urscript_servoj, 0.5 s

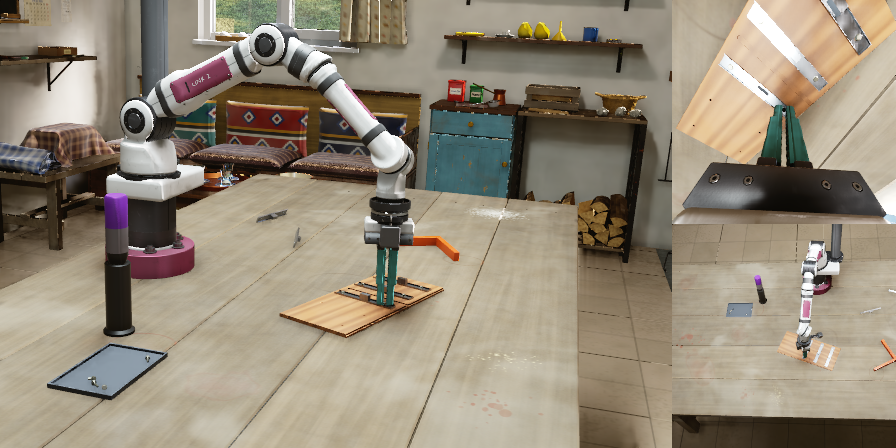R joints 7 55 79 -16 53 54, 486 -63 784, 1 -2 -100, 96 29 1, 5. Camera 752 -1339 1242, -26 93 -25, 96 28 4
servoj([0.1177, 0.9575, 1.3728, -0.2789, 0.9316, 0.9376])
rq_move(240)

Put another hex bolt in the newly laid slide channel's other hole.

servoj([0.1222, 0.9709, 1.3525, -0.2742, 0.9553, 1.9674])
rq_move(255)
